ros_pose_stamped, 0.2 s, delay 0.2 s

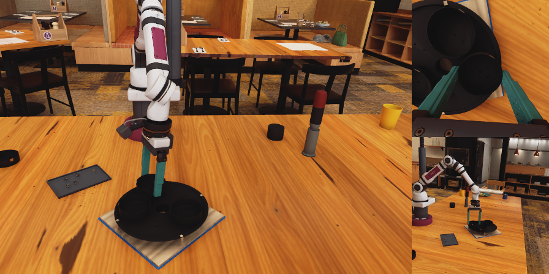R 428 26 61, 4 -11 -99, -91 -40 1, 72. Camera 1101 59 519, -89 13 -44, 13 99 4
pose: {position: {x: 0.4282, y: 0.0255, z: 0.0607}, orientation: {x: 0.836, y: -0.545, z: 0.049, w: 0.037}}
gripper: {position: 0.0723}

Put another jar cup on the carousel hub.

pose: {position: {x: 0.4324, y: 0.0273, z: 0.0568}, orientation: {x: 0.836, y: -0.545, z: 0.048, w: 0.036}}
gripper: {position: 0.0624}
